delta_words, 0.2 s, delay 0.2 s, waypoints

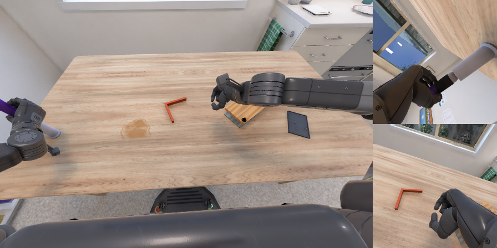R 106 384 336, -38 93 2, 3 -2 100, 1, tips 17 35 106, 18 59 107, 7 43 74, -10 40 66, -21 39 60. L -640 384 287, -98 2 20, -20 -7 -98, 23, tips 16 -27 124, 21 -66 125, 4 -65 125, -12 -65 122, -28 -61 108. Base. Head -3 53. Camera 557, 1 85 53, 100 -1 0

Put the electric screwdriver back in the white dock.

R right 0 cw 1 close 1t500500500i500500500m500500500r500500500l500500500 L right 0 tipaway 0 open 5t500503500i501498500m500498500r500497500l500496501 B500500500
